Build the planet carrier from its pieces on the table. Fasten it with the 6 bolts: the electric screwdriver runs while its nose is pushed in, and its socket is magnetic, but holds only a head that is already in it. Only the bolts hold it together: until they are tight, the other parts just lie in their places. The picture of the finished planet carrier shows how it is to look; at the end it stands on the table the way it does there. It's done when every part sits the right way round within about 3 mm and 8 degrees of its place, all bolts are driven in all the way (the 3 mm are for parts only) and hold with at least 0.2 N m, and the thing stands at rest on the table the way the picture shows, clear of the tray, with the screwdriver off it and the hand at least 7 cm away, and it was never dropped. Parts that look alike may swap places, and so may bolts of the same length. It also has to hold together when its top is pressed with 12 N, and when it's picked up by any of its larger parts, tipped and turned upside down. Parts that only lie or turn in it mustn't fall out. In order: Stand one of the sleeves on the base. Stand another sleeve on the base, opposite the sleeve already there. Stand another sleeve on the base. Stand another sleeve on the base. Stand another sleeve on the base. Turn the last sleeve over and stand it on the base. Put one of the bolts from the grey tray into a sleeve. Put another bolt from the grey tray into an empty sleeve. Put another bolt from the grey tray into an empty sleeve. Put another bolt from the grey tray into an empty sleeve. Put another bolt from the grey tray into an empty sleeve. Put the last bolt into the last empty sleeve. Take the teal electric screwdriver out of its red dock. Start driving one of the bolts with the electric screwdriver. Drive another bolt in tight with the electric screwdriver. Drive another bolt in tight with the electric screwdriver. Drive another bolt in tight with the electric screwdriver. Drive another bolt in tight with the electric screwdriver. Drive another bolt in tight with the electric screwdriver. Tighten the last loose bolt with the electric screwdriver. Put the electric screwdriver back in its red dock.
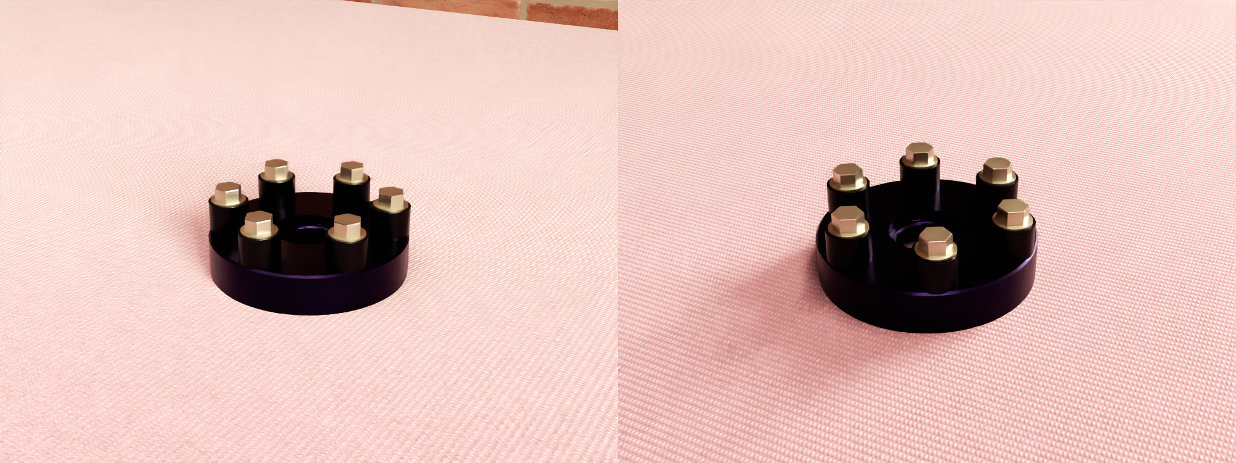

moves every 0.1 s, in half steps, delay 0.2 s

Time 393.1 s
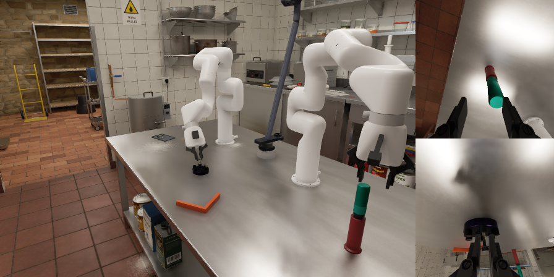C518 R485632576522580444596492527013e515506660 L610585416500600500422500563056e610505521

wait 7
R498504499
R498506499
R498508501
R498504499
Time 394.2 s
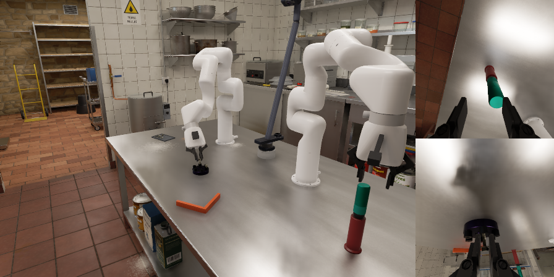C518 R485632576522580444596492527013e515506659 L610585416500600500422500563056e610505521

R500504500
R500504500
R500506500
R500508500
